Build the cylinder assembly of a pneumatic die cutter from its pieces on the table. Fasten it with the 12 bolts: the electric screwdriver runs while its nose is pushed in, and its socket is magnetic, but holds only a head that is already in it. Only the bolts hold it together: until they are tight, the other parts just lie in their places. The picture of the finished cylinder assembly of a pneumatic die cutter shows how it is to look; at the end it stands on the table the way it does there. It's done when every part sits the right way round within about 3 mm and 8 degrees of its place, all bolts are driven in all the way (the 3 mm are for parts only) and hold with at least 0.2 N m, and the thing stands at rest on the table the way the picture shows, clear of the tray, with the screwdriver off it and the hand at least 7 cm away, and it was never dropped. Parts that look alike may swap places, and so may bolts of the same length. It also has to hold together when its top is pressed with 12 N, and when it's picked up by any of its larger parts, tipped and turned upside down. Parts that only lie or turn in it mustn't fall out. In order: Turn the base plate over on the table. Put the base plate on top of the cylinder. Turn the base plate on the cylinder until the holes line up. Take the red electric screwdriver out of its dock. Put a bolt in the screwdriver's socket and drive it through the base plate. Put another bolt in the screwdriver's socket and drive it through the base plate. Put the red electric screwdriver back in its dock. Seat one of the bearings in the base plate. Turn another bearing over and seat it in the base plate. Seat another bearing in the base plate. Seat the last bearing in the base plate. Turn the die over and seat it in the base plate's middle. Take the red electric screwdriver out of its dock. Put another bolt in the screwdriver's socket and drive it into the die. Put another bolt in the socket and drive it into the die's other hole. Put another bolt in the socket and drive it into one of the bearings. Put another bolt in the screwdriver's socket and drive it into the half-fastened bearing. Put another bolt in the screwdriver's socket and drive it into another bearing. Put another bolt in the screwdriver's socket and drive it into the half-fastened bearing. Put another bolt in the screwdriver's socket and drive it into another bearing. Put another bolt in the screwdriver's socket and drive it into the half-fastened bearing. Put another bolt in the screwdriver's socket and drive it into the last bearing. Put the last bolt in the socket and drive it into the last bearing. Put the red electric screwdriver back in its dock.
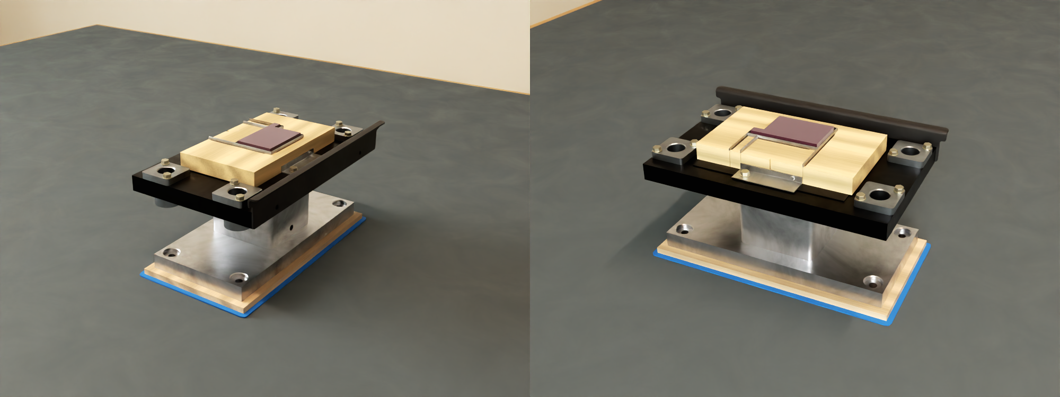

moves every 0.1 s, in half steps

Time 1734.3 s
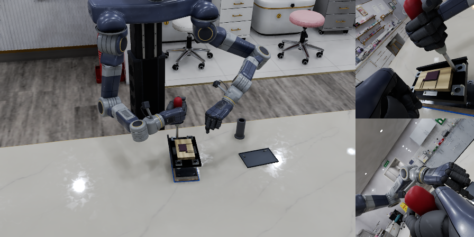C535 R509725613529492595595490470000t535562603i520536571m505536568r491532563l478531560e429749635 L537749592479596480568529567000t521456580i518452625m507456574r490460566l478461560e599710688

L510508501501502499500
L523518503504502496500
L538528504507500493500
L555538504509500492500
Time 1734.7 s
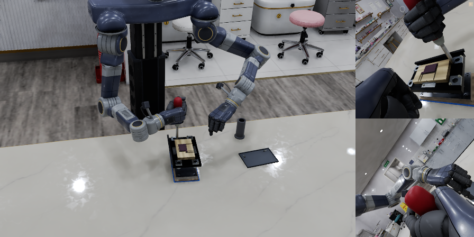C535 R509725613529492595595490470000t535562603i520536571m505536568r491532563l478531560e429749635 L543753593482597483570525567000t521456580i518452625m507456574r490460566l478461560e599711689

L568546506510502490500e503492503
L572552504510502487500
L571554503510502487500
L572554504511502489500
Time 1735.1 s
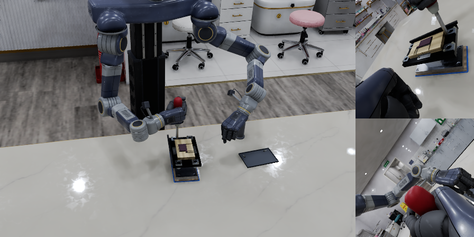C535 R509725613529492595595491470000t535562603i520536571m505536568r491532563l478531560e429749635 L558764594489599490572515568000t521456580i518452625m507456574r490460566l478461560e599710689

L579554506513502487500e506494486
Ri502510484m499509489r499512492 L574552506510502487500
L558548504509502489500
L538540502507502493500
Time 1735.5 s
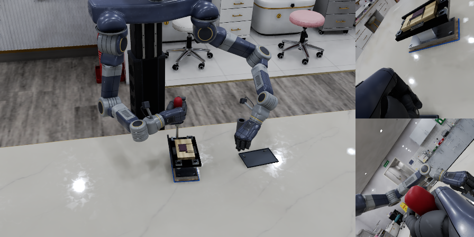C535 R509725613529492595595491470000t535562603i520536571m505536568r491532563l478531560e429749635 L574776595497600498574503567000t521456580i518452625m507456574r490460566l478461560e599710686

L521530499504502496500
Rr499511491 L508520497
L501510499
Rm500509488 L499504499
